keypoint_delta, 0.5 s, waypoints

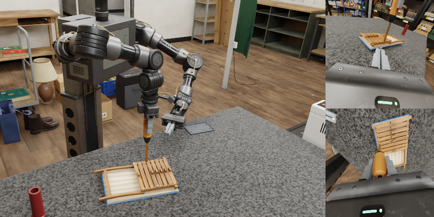R -30 615 1058, -3 100 -1, 31 0 -95, 31. L 59 729 1218, -32 16 -93, -95 0 32, 2. Base. Camera 829, 2 44 90, 100 -5 0

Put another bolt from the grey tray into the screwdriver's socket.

R531423554510499470490500530 L500500501495499502504499499 B500500500
